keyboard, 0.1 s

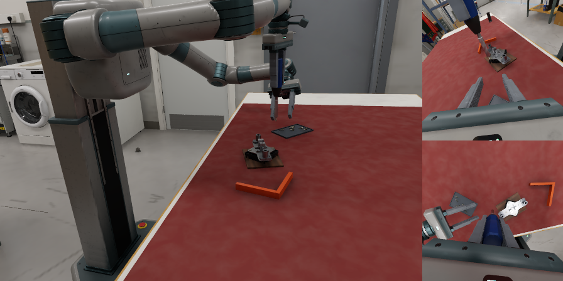R 217 243 1096, 0 100 0, -63 0 -77, 34. L 252 391 1179, -24 55 -80, -90 20 40, 56. Base. Camera 488, -2 38 93, 100 6 0

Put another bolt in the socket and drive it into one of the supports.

R> a7 f3 s13 e5 x10 L> d3 f2 w1 e3 l4
